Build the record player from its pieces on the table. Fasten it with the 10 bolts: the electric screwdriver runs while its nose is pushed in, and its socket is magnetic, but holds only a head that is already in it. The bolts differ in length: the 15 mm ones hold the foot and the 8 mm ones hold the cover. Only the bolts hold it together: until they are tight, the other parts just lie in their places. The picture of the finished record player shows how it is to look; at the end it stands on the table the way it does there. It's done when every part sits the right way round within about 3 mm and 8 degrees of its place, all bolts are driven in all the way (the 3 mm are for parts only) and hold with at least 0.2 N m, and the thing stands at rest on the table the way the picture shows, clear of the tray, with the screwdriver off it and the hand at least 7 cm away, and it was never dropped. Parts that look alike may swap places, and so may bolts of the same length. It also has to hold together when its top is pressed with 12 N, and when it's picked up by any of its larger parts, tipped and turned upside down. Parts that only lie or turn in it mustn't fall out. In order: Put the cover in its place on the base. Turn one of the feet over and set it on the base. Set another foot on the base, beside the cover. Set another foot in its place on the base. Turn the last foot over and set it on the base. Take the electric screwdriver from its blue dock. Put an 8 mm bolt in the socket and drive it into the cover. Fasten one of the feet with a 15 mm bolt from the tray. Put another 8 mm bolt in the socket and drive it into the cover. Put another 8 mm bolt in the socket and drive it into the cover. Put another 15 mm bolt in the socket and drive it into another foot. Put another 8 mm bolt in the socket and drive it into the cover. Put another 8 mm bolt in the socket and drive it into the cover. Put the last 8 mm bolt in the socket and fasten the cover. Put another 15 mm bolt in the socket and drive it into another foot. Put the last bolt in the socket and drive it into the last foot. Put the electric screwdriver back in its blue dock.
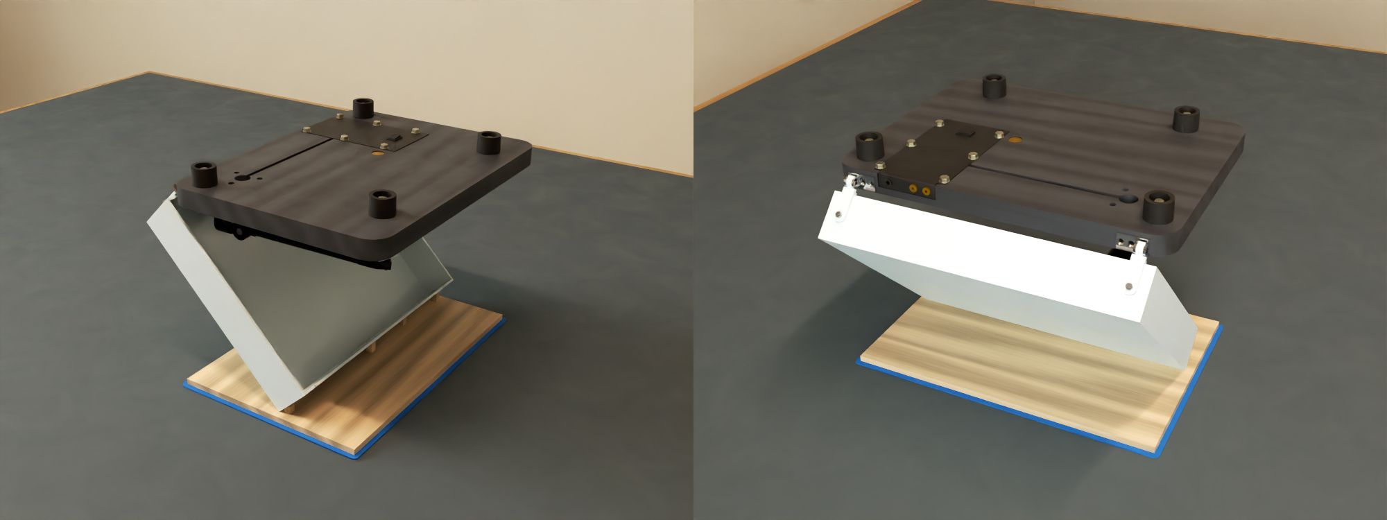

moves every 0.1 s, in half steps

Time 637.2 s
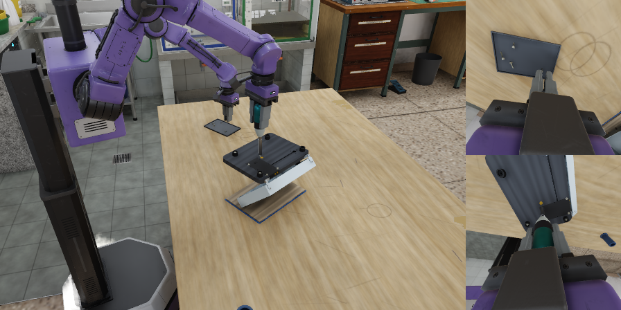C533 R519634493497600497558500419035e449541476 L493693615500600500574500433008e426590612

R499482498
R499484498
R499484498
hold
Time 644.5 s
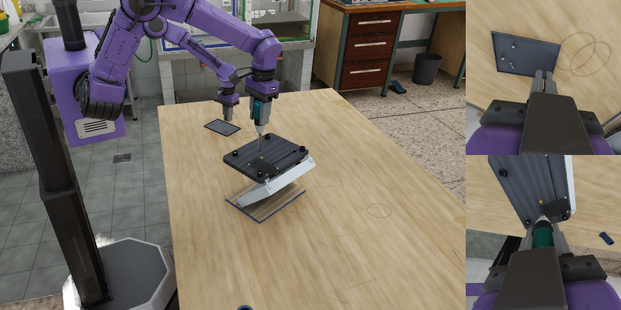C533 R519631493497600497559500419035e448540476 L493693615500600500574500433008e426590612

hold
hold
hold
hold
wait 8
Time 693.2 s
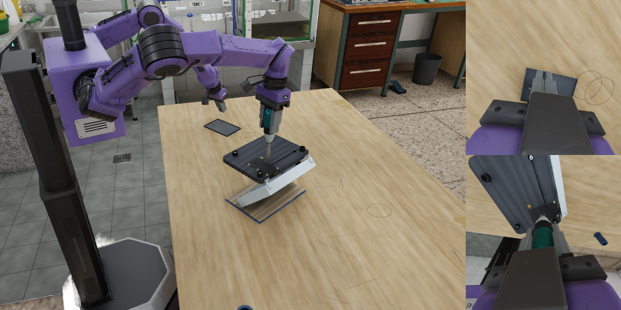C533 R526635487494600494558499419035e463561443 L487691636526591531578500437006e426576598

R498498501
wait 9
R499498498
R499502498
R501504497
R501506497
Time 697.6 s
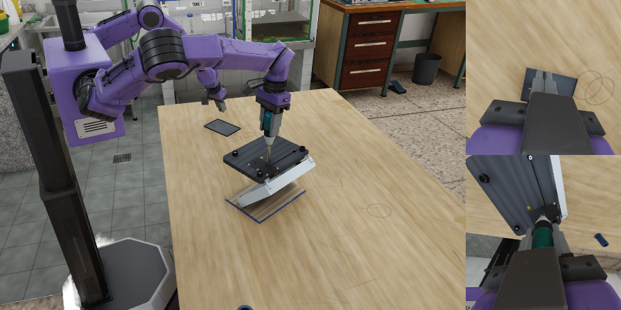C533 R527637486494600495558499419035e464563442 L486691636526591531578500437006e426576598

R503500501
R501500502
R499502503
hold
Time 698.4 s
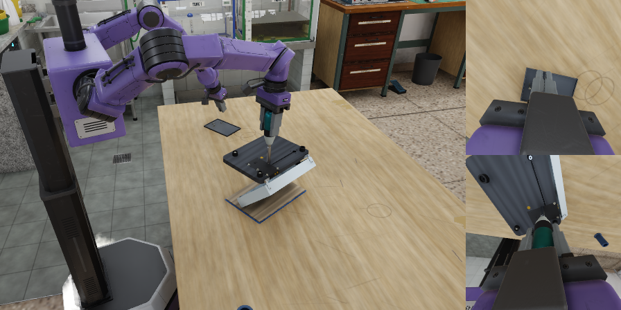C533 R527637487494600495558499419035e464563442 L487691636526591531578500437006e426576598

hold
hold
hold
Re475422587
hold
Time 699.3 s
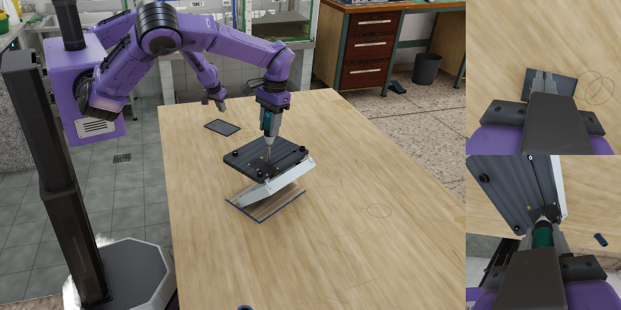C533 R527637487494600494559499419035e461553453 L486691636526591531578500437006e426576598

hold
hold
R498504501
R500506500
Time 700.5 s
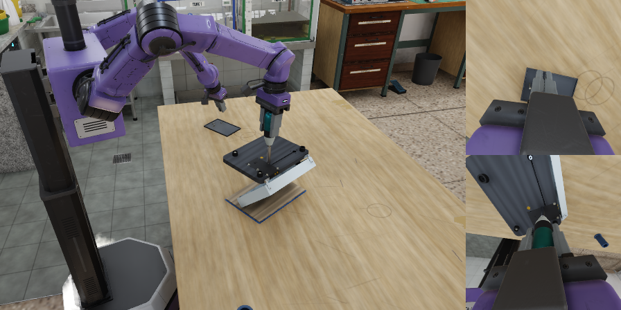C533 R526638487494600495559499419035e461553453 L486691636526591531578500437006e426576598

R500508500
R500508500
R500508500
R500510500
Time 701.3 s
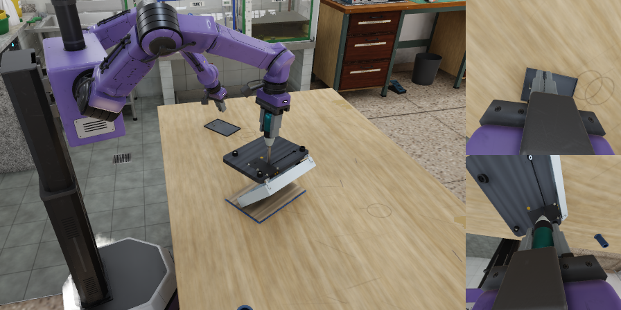C533 R526638487494600495559499419035e461554453 L486691636526591531578500437006e426576598

hold
R500510500
hold
hold
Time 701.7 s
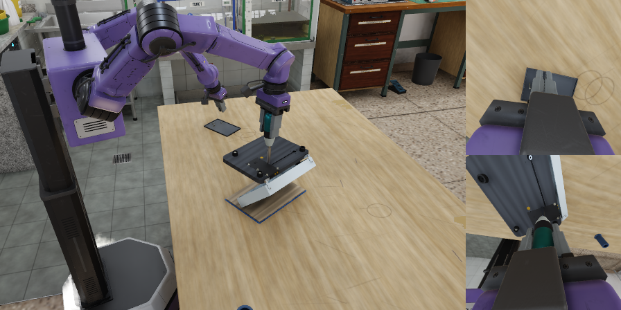C533 R526639487494600494559499419035e461554453 L486691636526591531578500437006e426576598

hold
hold
hold
R500510500
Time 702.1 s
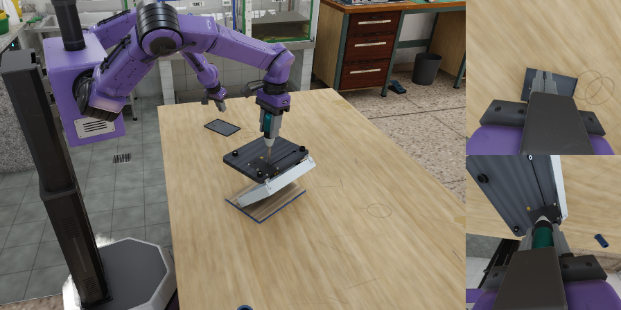C533 R526639487494600494559499419035e461554453 L486691636526591531578500437006e426576598

hold
hold
hold
hold
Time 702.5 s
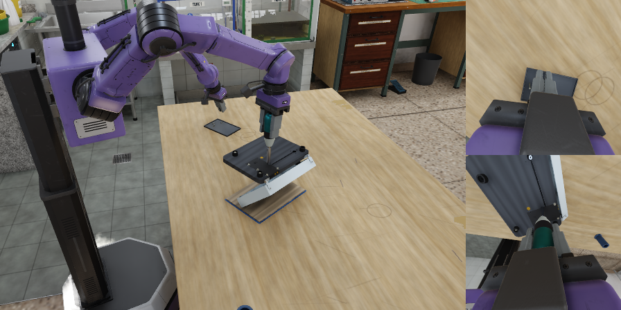C533 R526639487494600494559499419035e461554453 L486691636526591531578500437006e426576598

hold
hold
R500510500
hold
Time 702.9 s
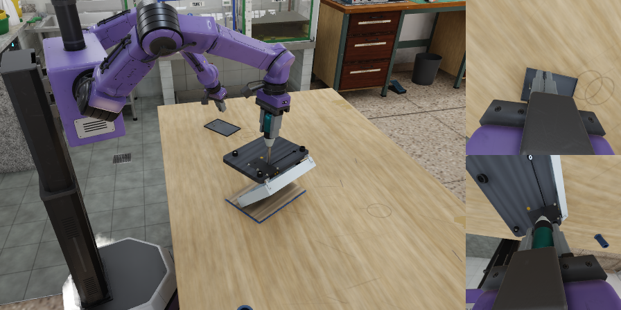C533 R526639487494600494559499419035e461554453 L486691636526591531578500437006e426576598

hold
hold
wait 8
Re475450626
hold
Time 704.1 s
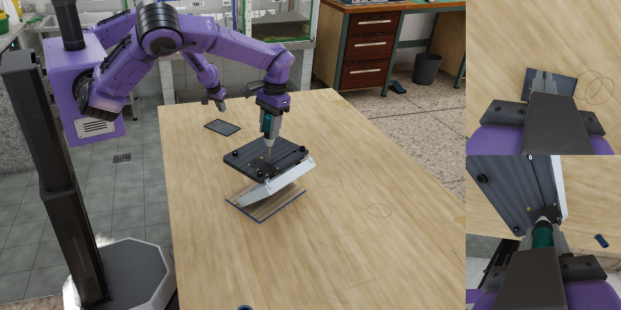C533 R527639487494600495559499419035e461553455 L486691636526591531578500437006e426576598

hold
hold
hold
hold
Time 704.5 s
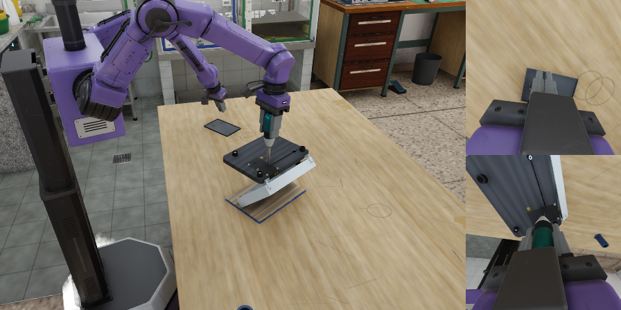C533 R527639487494600494559499419035e458547469 L486691636526591531578499437006e426576598

hold
hold
hold
hold
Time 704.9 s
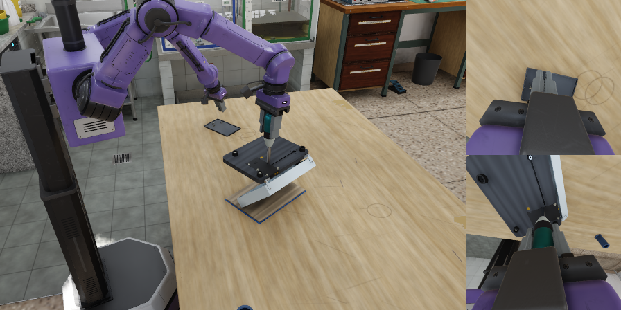C533 R526639487494600494559499419035e458547469 L486691636526591531578500437006e426576598

hold
hold
hold
hold
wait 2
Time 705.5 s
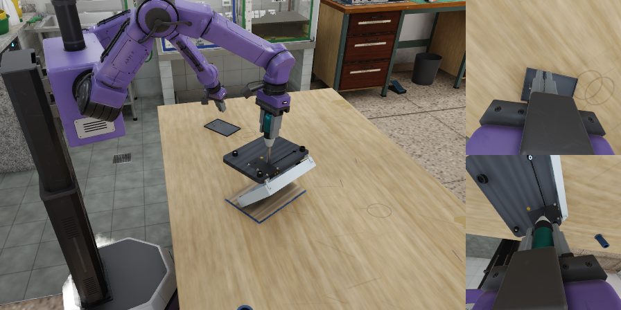C533 R526639487494600495559499419035e458547469 L486691636526591531578500437006e426576598

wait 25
R500508500
R500504500 L502506499
R500496500 L502514499
R500482500 L502524499
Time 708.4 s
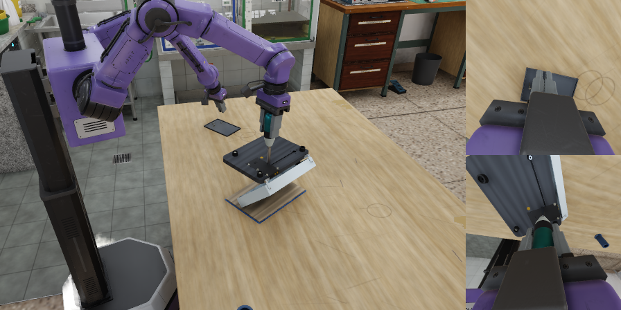C533 R527638487494600495559499419035e458547469 L486692636526591531578500437006e426577598

R500468500 L502534499
R500458500 L502542499
R498446501 L500546500
R498452501 L498542501
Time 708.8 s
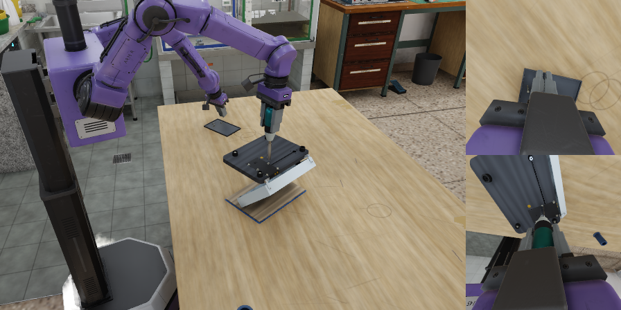C533 R527633487493600495559500419035e456546469 L487698636526592531578500437006e428581597

R498462501 L498536501
L501526502
L503518501
hold
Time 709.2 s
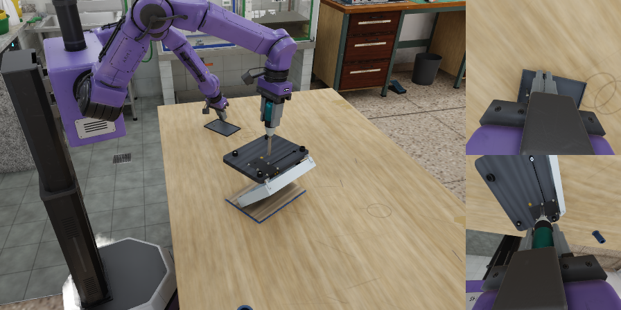C533 R527630487493600495559500419035e455545469 L487702636526591531578500437006e429585597

hold
hold
hold
hold
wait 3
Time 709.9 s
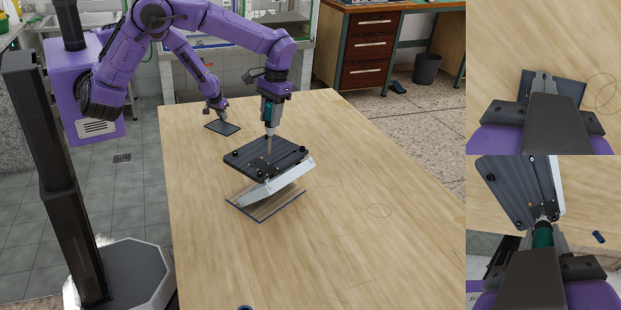C533 R527629487493600495559500419035e455545469 L487703636526591531578500437006e429586597

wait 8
L500500500500502500500
L499504498500508500500
L499508496500512500500
L498510497500512500500
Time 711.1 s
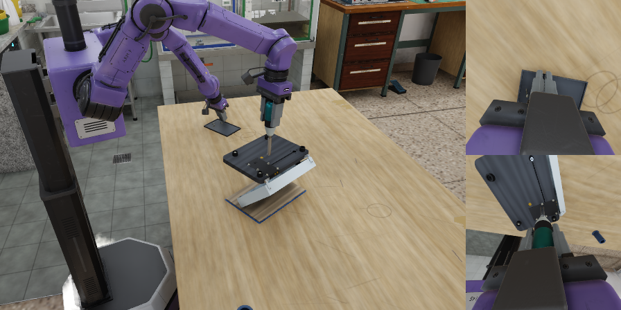C533 R527629487493600495559500419035e455545469 L487703636527591530575500434006e429586598

L499510498
L499508498
L500506500
L500506500
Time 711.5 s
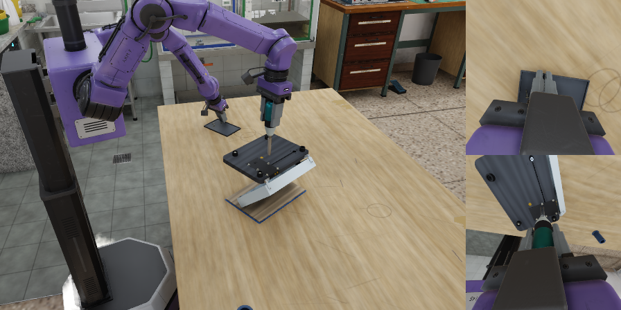C533 R527629487493600495559500419035e455545469 L487705636528591530573500432006e429587598

hold
L497504499
L497504499
L497504499
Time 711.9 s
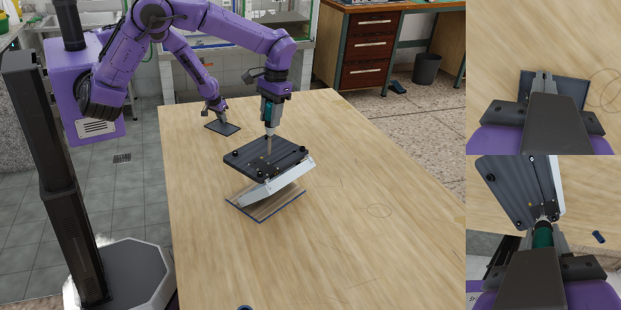C533 R527629487493600495559500419035e455545469 L487705636528591530573500432006e430587598

L498504501
hold
L500500500
hold
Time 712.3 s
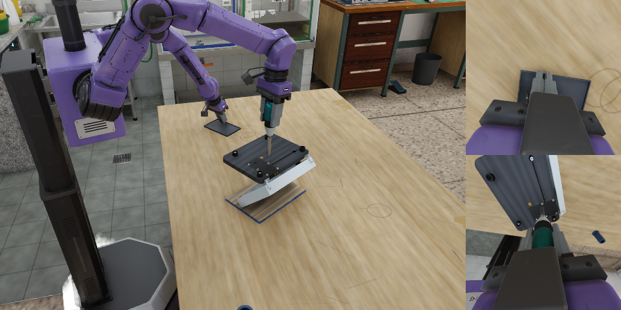C533 R527629486493600495559500419035e455545469 L487705636528591530573500432006e430588598

hold
hold
hold
hold
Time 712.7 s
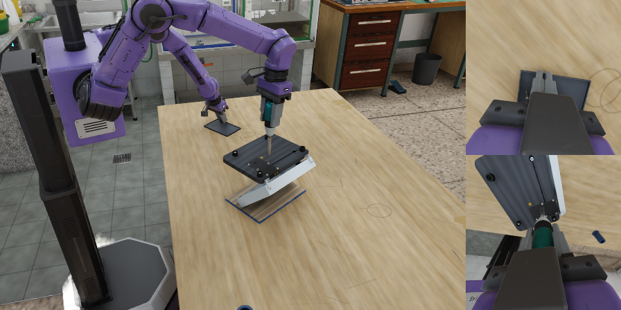C533 R527629487493600495559500419035e455545469 L487705636528591530573500432006e430588598

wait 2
L499498498
L496498498
L494498495
L489496491
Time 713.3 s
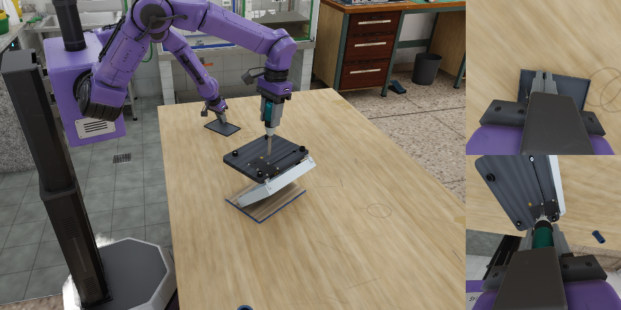C533 R527630487493600495559500419035e455545469 L486705635528591530573500432006e430587598

L487498487
L484498484
L484500484498500501500
L485500486497500502500
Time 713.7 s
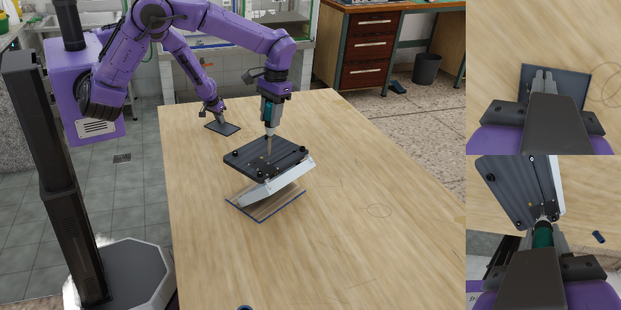C533 R527629487493600495559500419035e455545469 L484705633528592529573500432006e430586596

L489500491491500508500
L495502496486500515500
L500502500477500520500
L502504503473500524500
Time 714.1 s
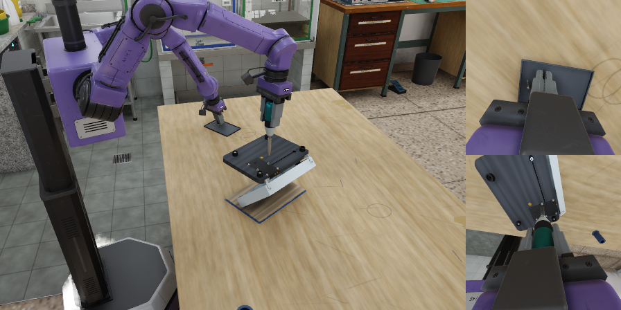C533 R527629486493600495559500419035e455545469 L484705632521595523573500432006e428585602

L502502503468500527500
L501502502465500531500
L498500501469500529500
L498502501473500524500
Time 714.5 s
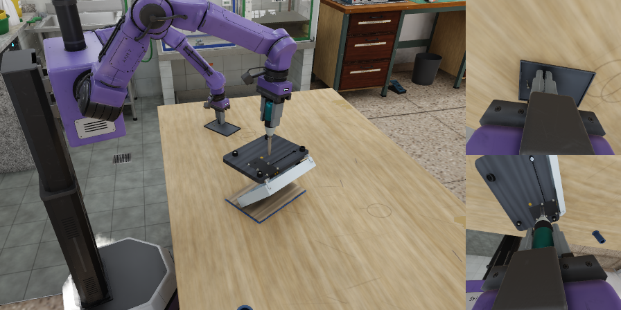C533 R527629487493600495559500419035e455545468 L484706632506600506574500432006e425591616

L497500502480500516500
hold
L497500499
hold
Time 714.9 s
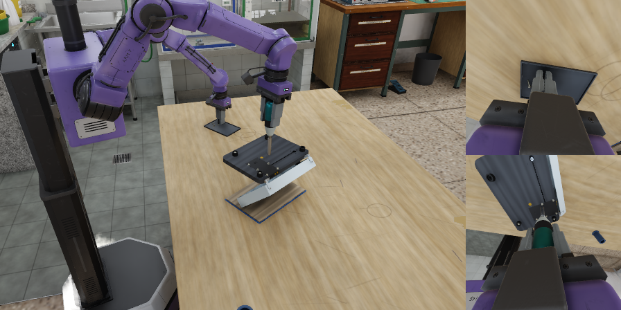C533 R527629487493600495559500419035e455545469 L484706633500600499574499432006e423596620

hold
hold
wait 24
L496500498500498500500
L495500496500496500500
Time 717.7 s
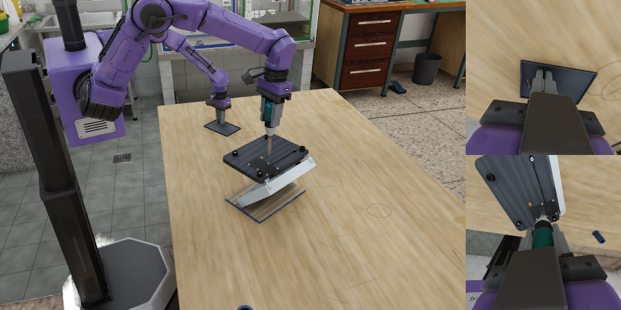C533 R527629487493600495559500419035e455545469 L484706632500600499574499433006e423596620

L494500495
hold
L498502497
L499504498
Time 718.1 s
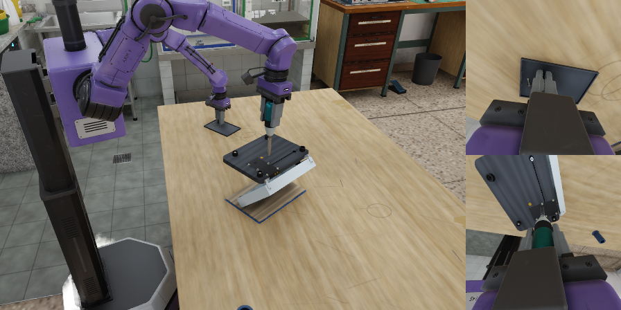C533 R527629487493600495559500419035e455545469 L483706632500600499575499434006e423596620

L500506500
L498506501
L499504503
L500500500
L498500501
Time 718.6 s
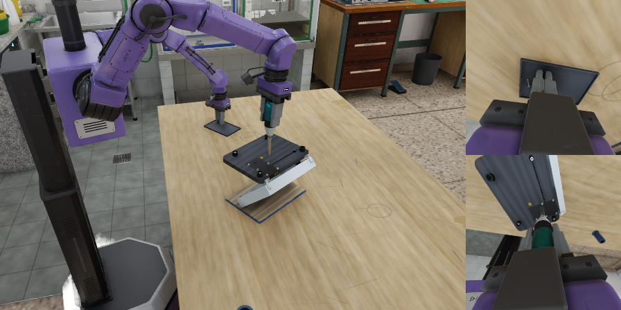C533 R527629486493600495559500419035e455545469 L483706632500600499575499434006e424596619

hold
hold
hold
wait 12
L500500500500500500495
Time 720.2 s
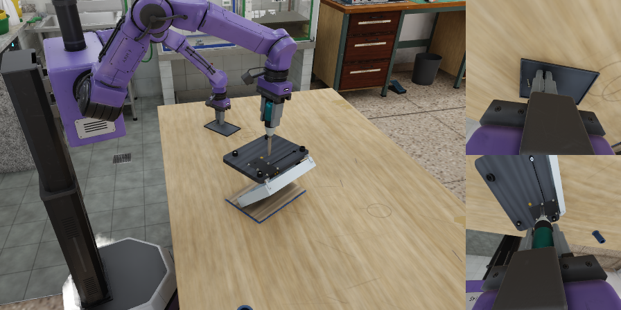C533 R527629487493600495559500419035e455545469 L483706632500600499575499434006e423596620

hold
hold
hold
hold
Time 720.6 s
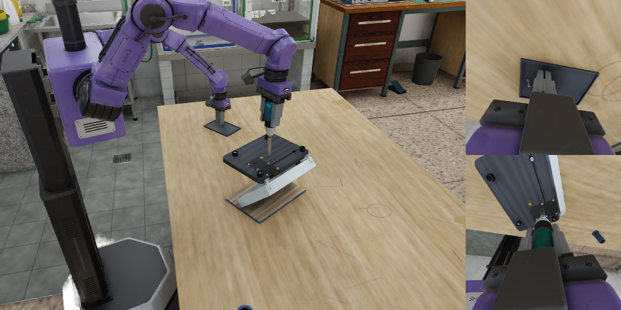C533 R527629487493600495559500419035e455545469 L483706632500600499575499434002e424596619

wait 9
R497498502 L498498501
R492496510 L498494501
R483494521 L497486499
R466490543 L497470495500498500500
R451486563 L491454487497494499500
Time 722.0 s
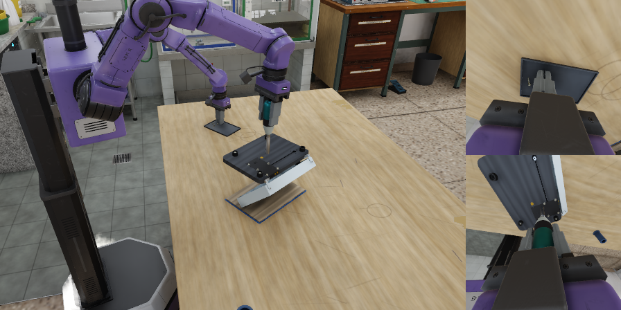C533 R525629489493600495559500419035e454544469 L483705632500600499575499434002e423595620

R432482585 L484440470490486500500
R421478600 L473430450480476499500
R413478607 L464422430467466498500
R412476609 L456418411456458499500
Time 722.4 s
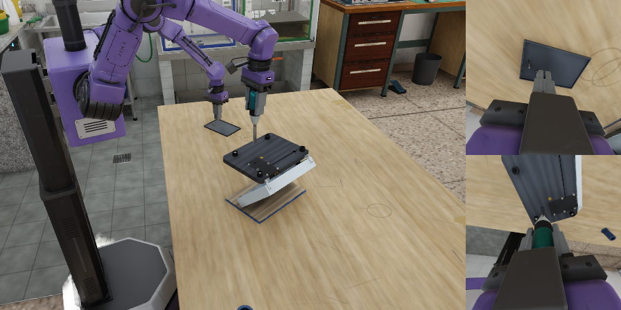C533 R515627503494600495559499419035e447540475 L480695626502600492581494442002e420584621

R412478609 L453416399445454501500
R412478609 L453416392437452504500
R412478609 L456416392430454507500
R410476610 L458414396425456507500
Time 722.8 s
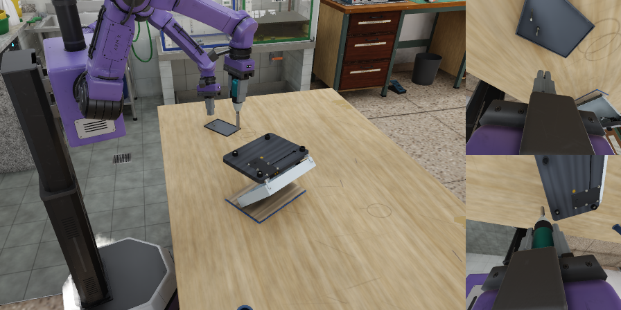C533 R501624519494600494559499419035e439537482 L473683611506593465593481467002e410575629

R411476611 L457414398422460510500
R410478612 L455414402420464514500
R411478611 L456416407418468515500
R412478613e467500540 L458416410418472517500
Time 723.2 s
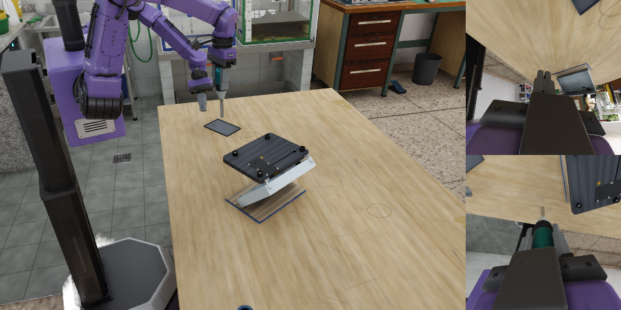C533 R488620536494600494558499419035e431535489 L467670596512573433598479495002e399576640

R411478614e486504526 L462418412418476517500e436560563
R409478615e507506514 L466420414419478519500
R411478614e528510510 L472428420428482518500
R415476609e535514512 L477438426438486516500
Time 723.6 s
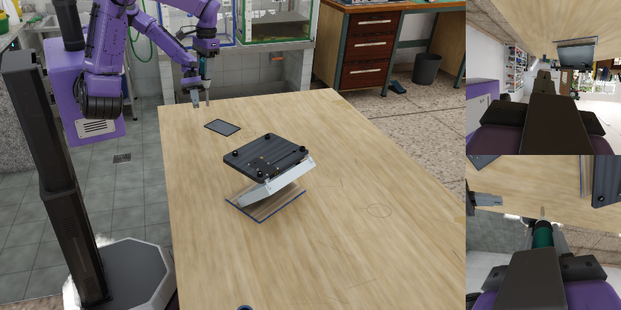C533 R475617553494600494559498419035e430536493 L461658583516542411599491513002e390585648

R422476602e533516521 L484454434454492510500
R432478588e529518524 L489470442468496507500
R445482569e524514520 L497484456481498504500
R461488546 L500494468
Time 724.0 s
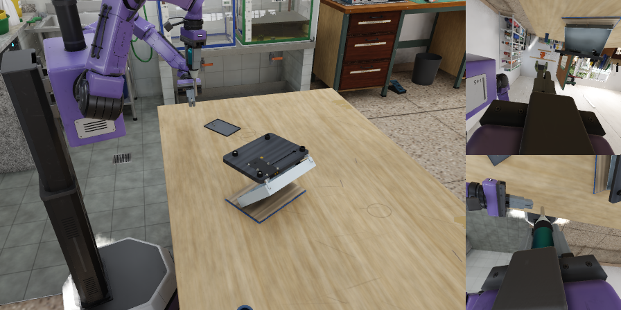C533 R464614567494600494559499419035e435539496 L459653574517524404598499518002e389590650

R476492526 L502498482
hold
hold
hold
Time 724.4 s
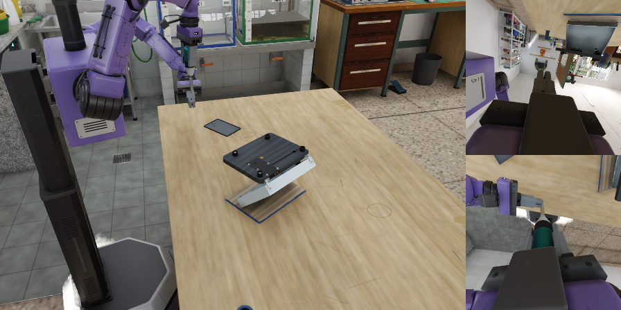C533 R461614571493600494559499419035e436539497 L460652572518522404598500518002e390591650

R500498500
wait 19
R499502498
R499512498
R498520497
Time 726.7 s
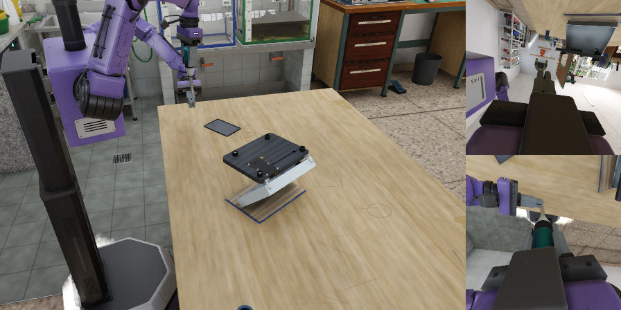C533 R461614571493600494559499419035e436539498 L460652572518522404598500518002e390591650

R498528497
R498526497
hold
R499508498
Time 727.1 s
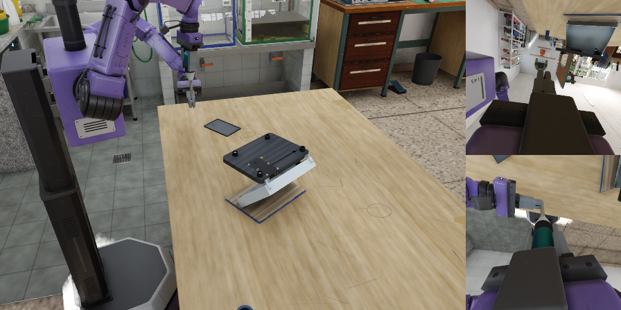C533 R461618570493600494559499419035e436540498 L460652572518522404598500518002e390591650

hold
hold
L500498500
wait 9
R500500500
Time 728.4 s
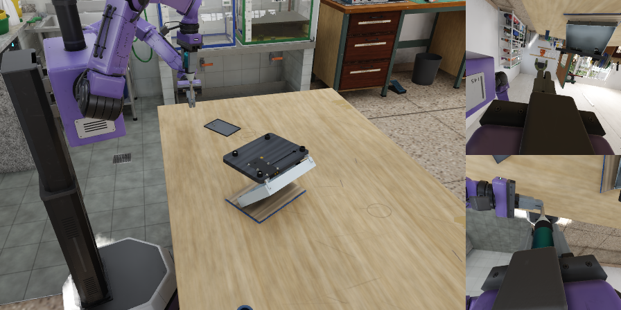C533 R461619570493600494559499419035e436540498 L460652572518522404598500518002e390591650

R501504502
R501508502
R503510501
R502508499
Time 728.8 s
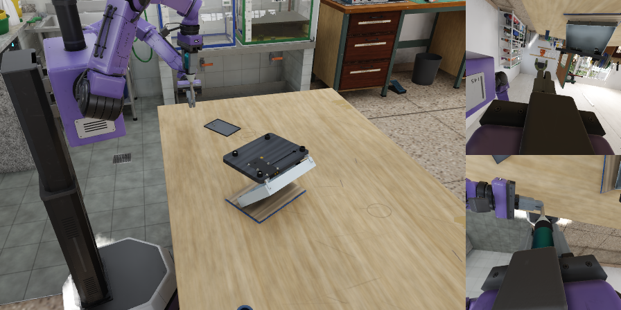C533 R461620570493600494559499419035e436540499 L460652572518522404598500518002e390591650

R500506500
R500504500e507504500
R498506501
hold
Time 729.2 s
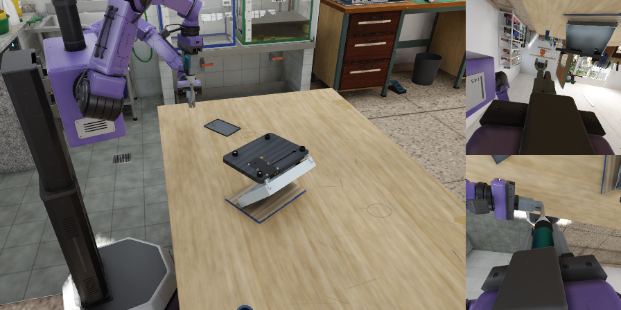C533 R461621571493600494558499419035e437540499 L460652572518522404598500518002e390591650

R500498500
hold
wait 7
R497500499
R496502501
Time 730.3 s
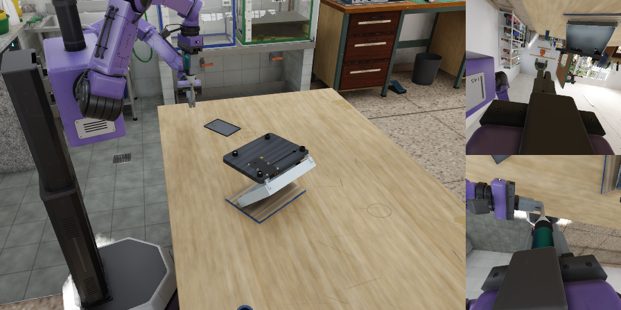C533 R461621571493600494559499419035e437540499 L460652572518522404598500518002e390591650

R494502502
R493500500
R493500497
R494500495
